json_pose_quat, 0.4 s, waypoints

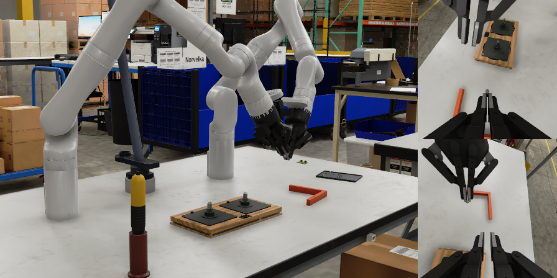R 449 179 948, 12 55 -83, 97 13 22, 11. L 394 285 910, 15 -57 -81, -97 -26 0, 2. Camera 1469 -1156 1275, -69 70 -18, 71 71 1
{"right": {"position": [0.449, 0.179, 0.948], "rotation": [0.134, -0.605, -0.740, -0.260], "gripper": 0.011}, "left": {"position": [0.394, 0.285, 0.910], "rotation": [0.188, 0.754, -0.579, 0.246], "gripper": 0.002}}

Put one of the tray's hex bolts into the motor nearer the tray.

{"right": {"position": [0.409, 0.225, 0.931], "rotation": [0.281, -0.569, -0.741, -0.218]}, "left": {"position": [0.393, 0.285, 0.910], "rotation": [0.189, 0.755, -0.578, 0.246], "gripper": 0.000}}
